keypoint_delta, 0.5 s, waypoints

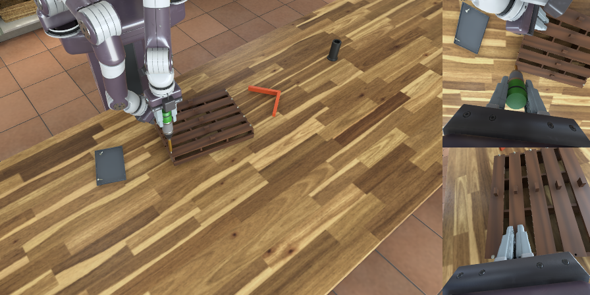R -189 961 928, 57 74 35, 52 0 -85, 8. L -159 811 774, -2 100 3, 86 0 52, 33. Base. Camera 1022, 1 77 63, 100 -1 0

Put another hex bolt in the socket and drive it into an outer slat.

R500501500498499504503499496 L502483498471499482528499517 B500500500
